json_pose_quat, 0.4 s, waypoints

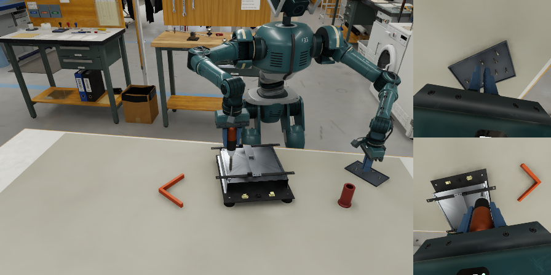R 566 -351 247, -1 1 -100, 0 -100 -1, 34. L 520 240 35, 0 0 -100, -98 18 0, 8. Base. Camera 1438 -528 822, -84 9 -53, 11 99 -2
{"right": {"position": [0.566, -0.351, 0.247], "rotation": [0.004, -1.000, 0.001, 0.004], "gripper": 0.034}, "left": {"position": [0.520, 0.240, 0.035], "rotation": [0.000, 0.639, -0.769, 0.000], "gripper": 0.008}, "base": [0.000, 0.000, 0.000]}

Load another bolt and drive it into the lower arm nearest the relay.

{"right": {"position": [0.569, -0.361, 0.237], "rotation": [0.003, -1.000, -0.004, 0.005], "gripper": 0.000}, "left": {"rotation": [0.001, 0.639, -0.769, 0.001], "gripper": 0.009}, "base": [0.000, 0.000, -0.001]}
